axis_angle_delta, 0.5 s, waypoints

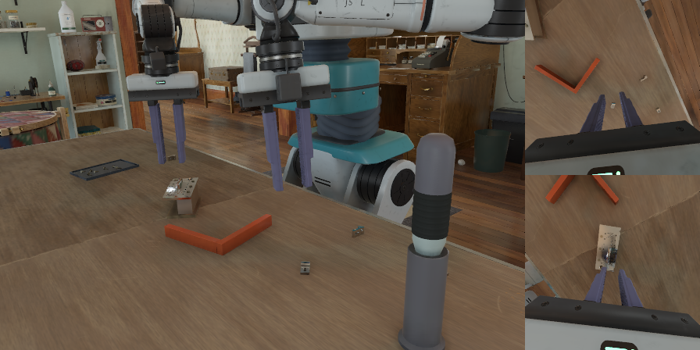R 477 24 96, -1 -1 -100, 82 -58 0, 29. L 423 341 109, 1 12 -99, -90 44 4, 34. Base. Camera 829 835 323, -55 -78 -30, -81 59 -5

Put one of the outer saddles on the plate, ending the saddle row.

right position: -0.5 -11.1 1.9; rotation: 0.50 -0.80 -0.34 0.2
left position: -9.2 2.9 -6.0; rotation: 0.58 -0.21 0.79 26.5; gripper: 3.8
base: 0.0 0.0 0.0
